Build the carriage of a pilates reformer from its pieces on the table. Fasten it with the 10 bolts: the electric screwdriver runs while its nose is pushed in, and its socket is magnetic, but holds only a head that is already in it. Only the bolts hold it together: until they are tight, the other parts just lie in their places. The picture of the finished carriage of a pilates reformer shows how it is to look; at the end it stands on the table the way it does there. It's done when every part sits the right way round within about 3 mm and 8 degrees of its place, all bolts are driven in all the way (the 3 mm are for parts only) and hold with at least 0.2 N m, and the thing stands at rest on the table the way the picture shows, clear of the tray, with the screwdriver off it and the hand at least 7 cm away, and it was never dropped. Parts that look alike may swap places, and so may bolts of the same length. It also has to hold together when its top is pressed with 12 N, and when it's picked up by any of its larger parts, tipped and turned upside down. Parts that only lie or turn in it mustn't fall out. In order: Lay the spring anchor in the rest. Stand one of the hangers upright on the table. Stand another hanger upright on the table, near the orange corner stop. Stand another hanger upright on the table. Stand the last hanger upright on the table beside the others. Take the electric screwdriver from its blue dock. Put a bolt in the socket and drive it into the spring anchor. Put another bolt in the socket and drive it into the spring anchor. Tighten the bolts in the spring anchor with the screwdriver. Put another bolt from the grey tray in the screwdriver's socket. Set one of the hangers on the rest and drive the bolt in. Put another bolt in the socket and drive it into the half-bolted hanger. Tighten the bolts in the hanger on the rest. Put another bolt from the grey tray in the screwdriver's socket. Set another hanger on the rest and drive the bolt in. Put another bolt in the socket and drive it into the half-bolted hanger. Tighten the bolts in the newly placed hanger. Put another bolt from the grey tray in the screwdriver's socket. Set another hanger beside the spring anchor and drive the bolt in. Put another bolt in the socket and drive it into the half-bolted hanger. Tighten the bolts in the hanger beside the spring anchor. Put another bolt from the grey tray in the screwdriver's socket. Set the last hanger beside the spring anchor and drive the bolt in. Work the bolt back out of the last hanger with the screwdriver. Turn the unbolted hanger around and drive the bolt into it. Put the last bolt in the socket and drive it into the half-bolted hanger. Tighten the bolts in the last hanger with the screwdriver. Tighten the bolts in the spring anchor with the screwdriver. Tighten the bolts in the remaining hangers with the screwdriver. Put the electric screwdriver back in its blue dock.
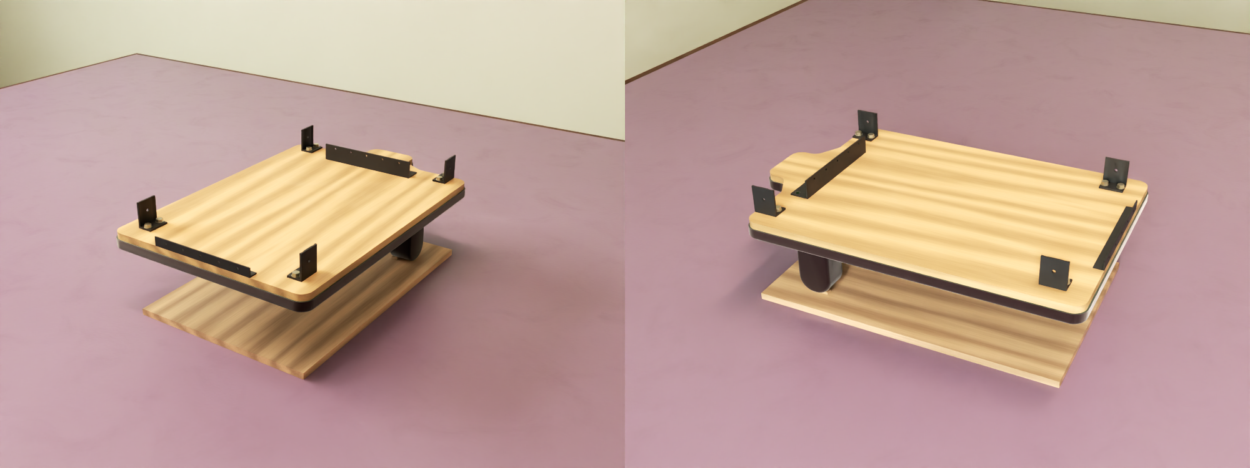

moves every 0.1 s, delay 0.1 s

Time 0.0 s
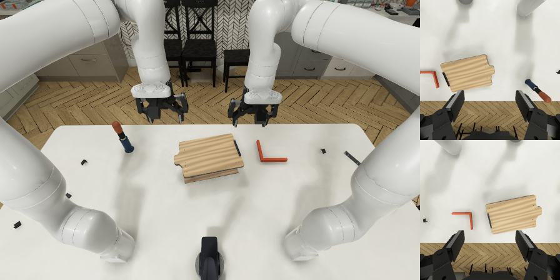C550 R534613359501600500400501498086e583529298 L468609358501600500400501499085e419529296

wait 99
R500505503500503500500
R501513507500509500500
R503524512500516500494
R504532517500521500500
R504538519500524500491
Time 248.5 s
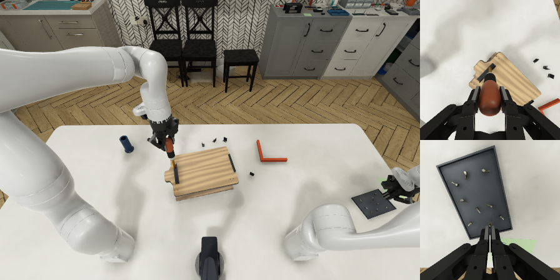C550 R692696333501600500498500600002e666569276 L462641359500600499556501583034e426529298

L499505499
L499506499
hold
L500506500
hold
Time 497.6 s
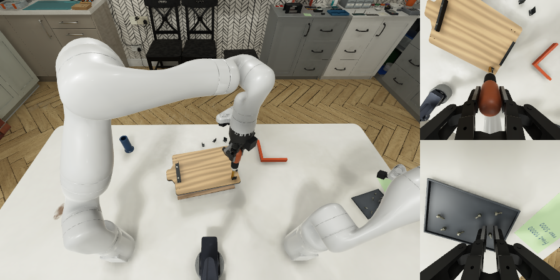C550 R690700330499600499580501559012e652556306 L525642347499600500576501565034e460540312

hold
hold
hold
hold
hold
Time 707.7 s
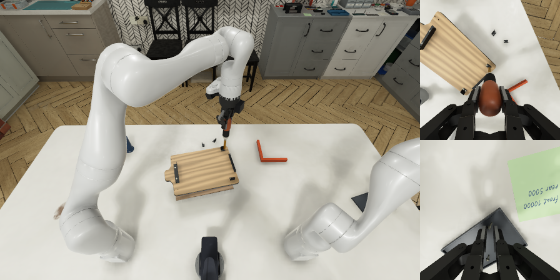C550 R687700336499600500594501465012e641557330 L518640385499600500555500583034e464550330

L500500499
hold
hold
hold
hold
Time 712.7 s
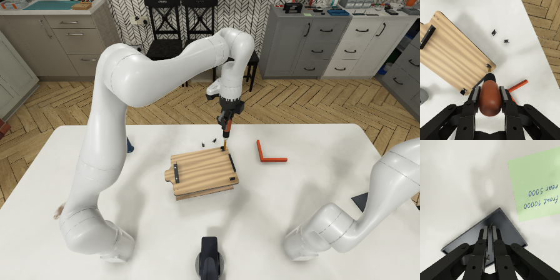C550 R687700336499600500594501465006e641557330 L519641385499600500555501583034e465550330

L499500498
L501500498
L502500500
hold
L500500502
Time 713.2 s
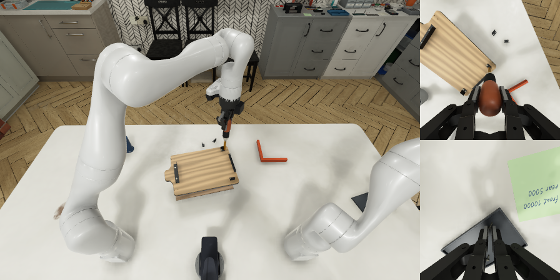C550 R687700336499600500594501465006e641557330 L519641385499600500555500583034e465550330

L499500502
L498500501
L499500499
hold
hold
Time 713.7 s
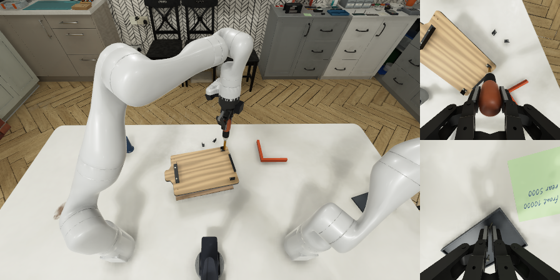C550 R687700336499600500594501465006e641557330 L518641385500600500555500583034e464550330

L501500501
L501501501
hold
hold
hold
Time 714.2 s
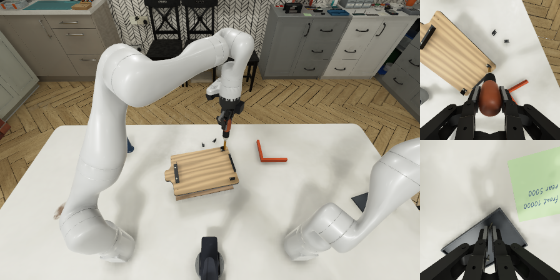C550 R687700336499600500594501465006e641557330 L518641385499600500555501583034e465550330

hold
hold
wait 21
L500501500
L500503500
L500504500
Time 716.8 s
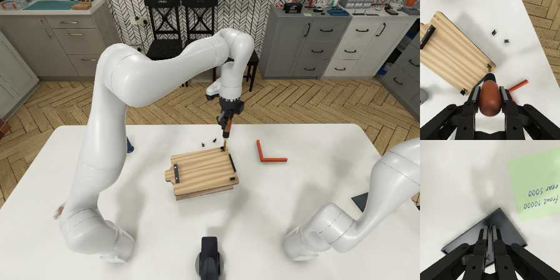C550 R687700336499600500594501465006e641557330 L518641385499600500555501583034e465550330

L500504500
L501504500
L501505500
hold
L500505500
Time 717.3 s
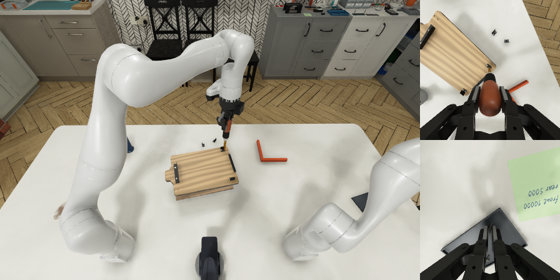C550 R687700336499600500594501465006e641557330 L518642385499600500555501583034e465550330

L500505500
L500506500
hold
L500506500
L500506500
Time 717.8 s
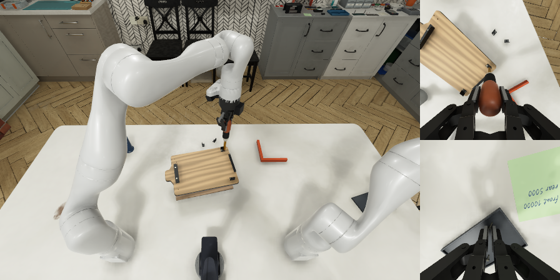C550 R687700336499600500594501465006e641557330 L518642385499600500555501583034e465550330

hold
L500506500
L501506500
L501504500
L501499499
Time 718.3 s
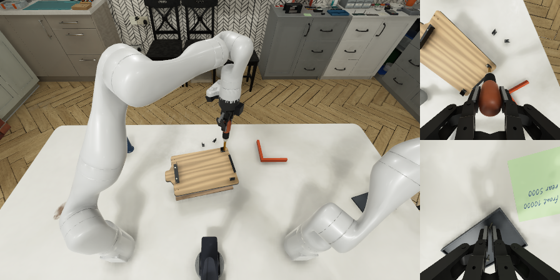C550 R687700336499600500594501465006e641557330 L518643385499600500555501583034e465550330

L501496500
L501497500
R500500499 L500498500
R500500495
R500499492 L500499500
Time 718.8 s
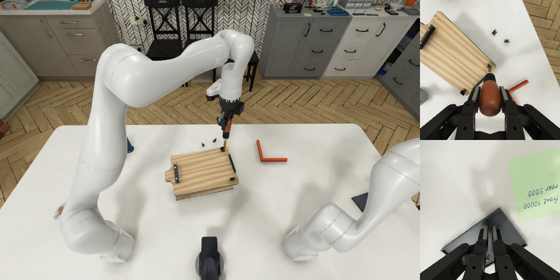C550 R687700335499600500594501465006e641557330 L518641385499600500555501583034e465550330

R500500490
R500500492
R500501493
R501501496
hold
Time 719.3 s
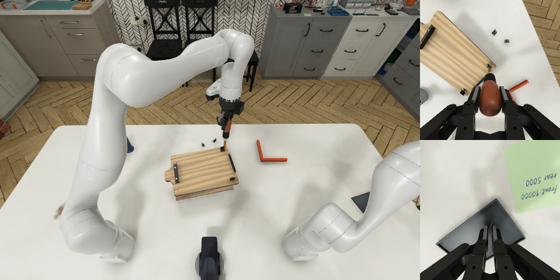C550 R687700331499600500594501465006e642556327 L518641385499600500555501583034e465550330

R500501499499500500514
R500501500499500500506
hold
hold
R500500500
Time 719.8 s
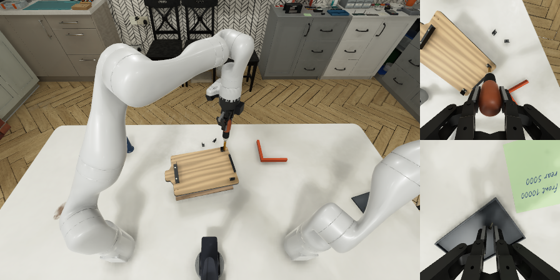C550 R687700331499600499594501465012e642556327 L518641385499600500555501583034e465550330

hold
hold
hold
hold
hold
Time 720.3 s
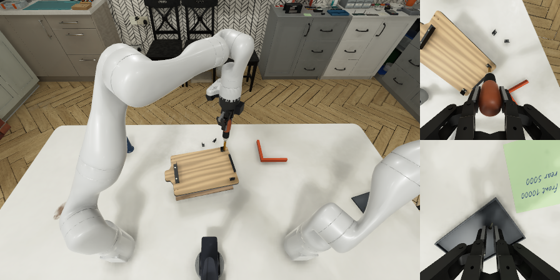C550 R687700331499600499594501465012e642556327 L518641385499600500555501583034e465550330

hold
hold
hold
hold
hold
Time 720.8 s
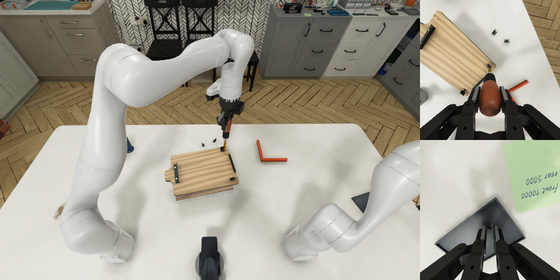C550 R687700331499600499594501465012e642556327 L518641385499600500555501583034e465550330

hold
hold
hold
hold
hold
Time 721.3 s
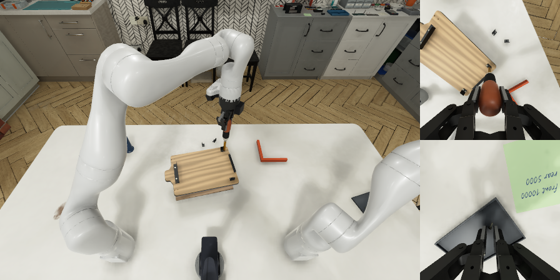C550 R687700331499600499594501465012e642556327 L518641385499600500555501583034e465550330

hold
hold
hold
hold
hold
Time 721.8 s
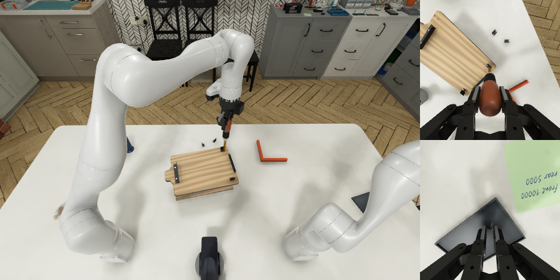C550 R687700331499600499594501465012e642556327 L518641385499600500555501583034e465550330

hold
hold
hold
hold
hold
